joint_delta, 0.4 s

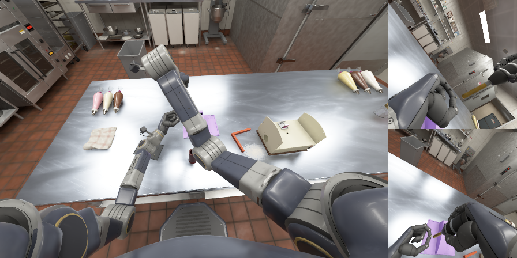R joints -33 61 -5 74 -29 -106 38, 572 37 309, 6 -2 -100, 96 -29 7, 27, tips 14 27 124, 23 68 125, 6 69 125, -10 43 56, -22 42 51. L joints 24 15 -34 65 131 -39 -26, 582 33 162, 20 -96 21, -98 -20 0, 0, tips 18 -38 106, 19 -51 108, 7 -45 65, -10 -42 57, -21 -41 52. Torso joints 583. Base. Camera 108 -4 675, 59 -4 -80, -7 -100 0

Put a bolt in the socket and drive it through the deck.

R500501500500500499499485t504531488i498485495m500486495r499500500l500500500 L500500500500500500500501t500496497i501503498m500500500r500500500l501500500 B500500500
